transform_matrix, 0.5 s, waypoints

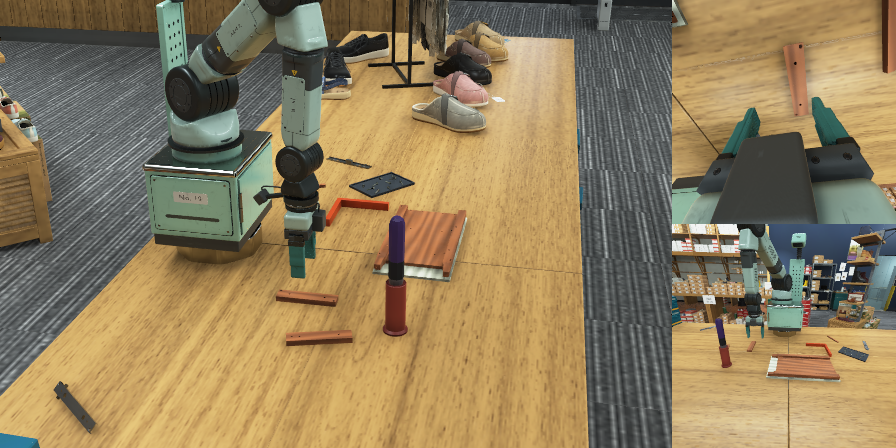R 250 -177 74, 0 0 -100, 2 -100 0, 76. Camera 688 -1697 901, -21 88 -43, 97 23 -1
matrix: 1.000 0.020 0.004 0.250 0.020 -1.000 0.003 -0.177 0.004 -0.003 -1.000 0.074; gripper: 0.076

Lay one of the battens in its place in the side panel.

matrix: 1.000 0.018 0.003 0.243 0.018 -1.000 0.000 -0.195 0.003 0.000 -1.000 0.066
